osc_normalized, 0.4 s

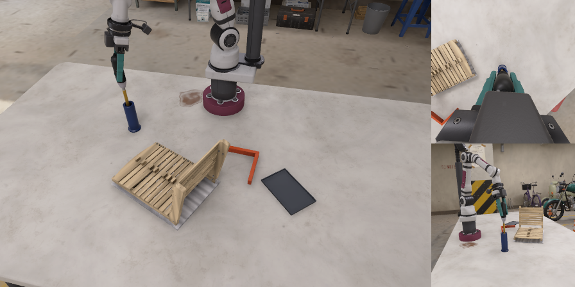R 229 -303 236, 15 -20 -97, -80 -60 0, 31. Camera 993 191 765, -69 -16 -70, -22 98 -1

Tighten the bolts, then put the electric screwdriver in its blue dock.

[0.000, 0.014, -0.369, 0.002, 0.012, 0.002, 1.00]
